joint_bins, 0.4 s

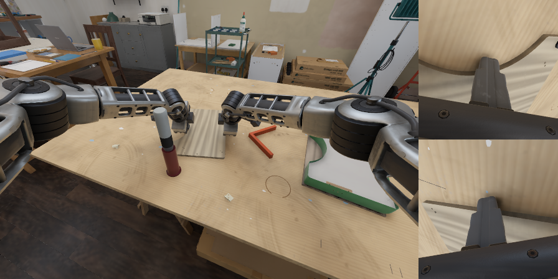R joints 84 5 -105 53 -113 54 152, 657 -37 15, 53 1 -85, -85 3 -53, 0. L joints 88 21 -111 64 -108 46 144, 660 138 15, 53 -4 -85, 85 -2 53, 0. Torso joints 311. Base. Head 4 42. Camera 123 6 431, 74 5 -67, 7 -100 0

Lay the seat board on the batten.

128 127 128 126 128 128 127 0 128 127 128 128 128 129 129 0 128 128 128 128 128 128
